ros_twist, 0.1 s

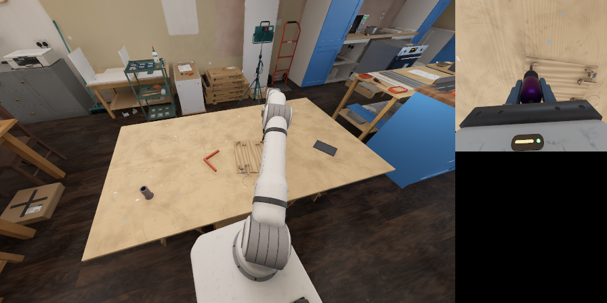R 698 -387 175, 1 -2 -100, -100 7 -1, 35. Base. Head -19 48. Camera -1 125 824, 63 -21 -74, -32 -95 0

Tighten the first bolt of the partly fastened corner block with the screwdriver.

twist: {linear: {x: -0.007, y: 0.006, z: -0.009}, angular: {x: 0.00, y: 0.00, z: 0.00}}
gripper: {position: 0.000}
cmd_vel: {linear: {x: 0.000, y: 0.000}, angular: {z: 0.00}}
head: {pan: 0.00, tilt: 0.00}
